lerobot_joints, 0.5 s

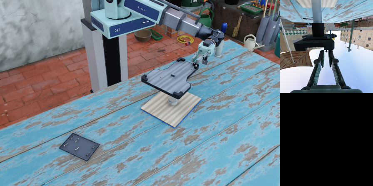R joints -31 75 80 80 -82 -99 -75, 644 98 219, 34 -94 -9, 94 34 -2, 13. Torso joints 665. Base. Camera 1348 -706 878, -63 42 -65, 55 83 0
{"j1.pos": -31.0, "j2.pos": 75.5, "j3.pos": 80.4, "j4.pos": 80.4, "j5.pos": -82.3, "j6.pos": -99.1, "j7.pos": -75.5, "grip.pos": 13, "t1.pos": 665.0, "forward.pos": 0.0, "left.pos": 0.0, "turn_left.pos": 0.0}

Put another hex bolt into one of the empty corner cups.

{"j1.pos": -31.5, "j2.pos": 76.3, "j3.pos": 79.5, "j4.pos": 79.5, "j5.pos": -82.3, "j6.pos": -99.7, "j7.pos": -76.3, "grip.pos": 13, "t1.pos": 665.0, "forward.pos": 0.0, "left.pos": 0.0, "turn_left.pos": 0.0}
